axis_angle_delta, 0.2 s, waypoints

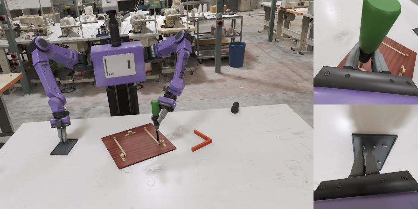R 482 -374 789, 30 -3 -95, 10 100 0, 9. L 654 127 916, 56 -67 -50, -77 -64 0, 31. Base. Camera 1825 -63 1562, -89 15 -43, 20 98 -7

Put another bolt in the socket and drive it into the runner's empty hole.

right position: 0.0 0.0 -0.7; rotation: -0.56 -0.75 -0.34 0.1; gripper: 0.9
left position: -0.1 0.1 -0.2; rotation: -0.64 -0.77 0.07 0.1; gripper: 0.0
base: 0.0 0.0 0.0
